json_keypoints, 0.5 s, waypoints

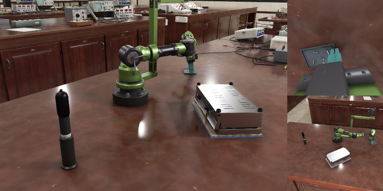R 11 577 18, 14 11 -98, 58 -82 -1, 3. Camera 789 -906 479, -58 74 -35, 79 62 0
{"arm": {"points": [-5.4, 563.9, 135.9, 4.9, 585.8, 17.8, 18.0, 567.3, 17.7]}}

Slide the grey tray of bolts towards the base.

{"arm": {"points": [74.4, 498.1, 135.8, 85.9, 518.4, 17.7, 97.4, 502.1, 17.7]}}
